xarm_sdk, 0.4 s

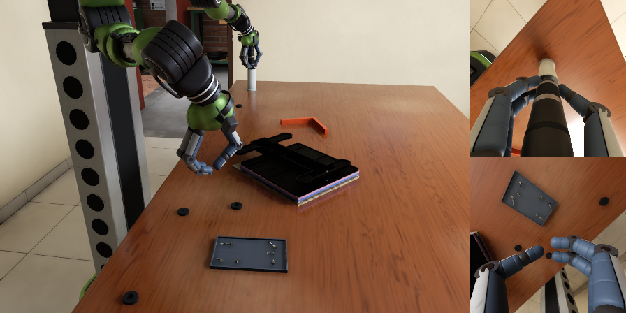R 371 -391 172, -2 -5 -100, -65 -76 5, 9, tips 0 -14 130, 12 13 131, -12 13 131. L 165 781 122, 5 -1 -100, 65 76 3, 23, tips 0 22 145, 12 -18 147, -12 -18 147. Base. Camera 600 -1011 511, -25 87 -42, 96 27 -2
right.set_servo_cartesian([371.4, -390.8, 172.4, 177.1, -0.8, -40.3])
right.set_gripper_position(63)
right.move_thumb(0.0, -13.9, 129.7)
right.move_index(11.5, 12.5, 130.7)
right.move_middle(-11.5, 12.6, 130.7)
left.set_servo_cartesian([165.2, 781.1, 122.5, 178.2, 2.6, 139.6])
left.set_gripper_position(158)
left.move_thumb(0.0, 22.2, 145.4)
left.move_index(11.5, -18.3, 146.5)
left.move_middle(-11.5, -18.2, 146.6)
base.move(0.0, 0.0, 0.0)

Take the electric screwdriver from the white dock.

right.set_servo_cartesian([371.7, -390.4, 172.5, 177.1, -0.8, -40.3])
right.set_gripper_position(64)
right.move_thumb(0.0, -13.3, 129.6)
right.move_index(11.5, 12.1, 130.6)
right.move_middle(-11.5, 12.1, 130.6)
left.set_servo_cartesian([165.5, 781.4, 125.3, 178.2, 2.6, 139.6])
left.set_gripper_position(39)
left.move_thumb(0.0, -11.8, 127.4)
left.move_index(11.5, 7.5, 134.8)
left.move_middle(-11.5, 7.2, 134.1)
base.move(0.0, -0.1, 0.0)
